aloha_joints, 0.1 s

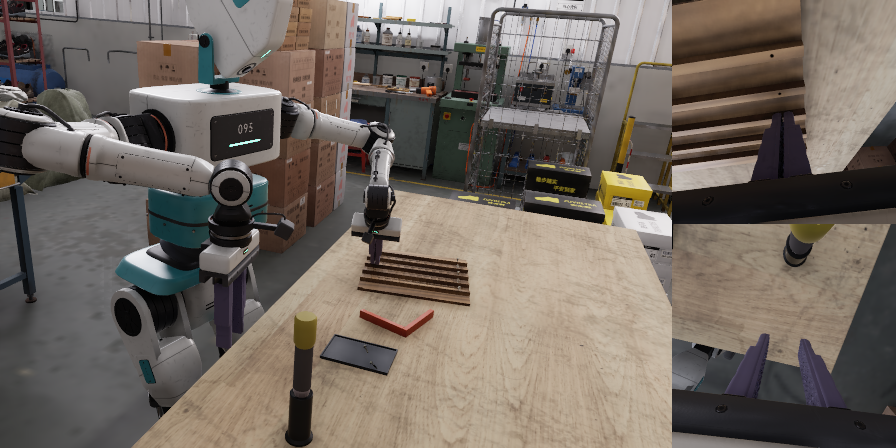R joints 119 64 -123 110 -80 80 22, 420 -331 178, 0 0 -100, 34 -94 0, 38. L joints 68 60 -95 118 66 -105 -5, 310 373 45, -20 47 -86, -92 -39 0, 2. Torso joints 356. Base. Camera 982 -924 678, -50 80 -35, 83 55 7
[1.192, 1.040, -1.659, 2.065, 1.153, -1.836, -0.081, 0.01, 2.078, 1.119, -2.140, 1.923, -1.404, 1.402, 0.379, 0.30, 0.356, 0.000, 0.000, 0.000]

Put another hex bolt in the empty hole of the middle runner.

[1.179, 1.055, -1.666, 2.062, 1.134, -1.818, -0.093, 0.00, 2.078, 1.119, -2.140, 1.923, -1.404, 1.402, 0.379, 0.30, 0.356, 0.000, 0.000, 0.000]
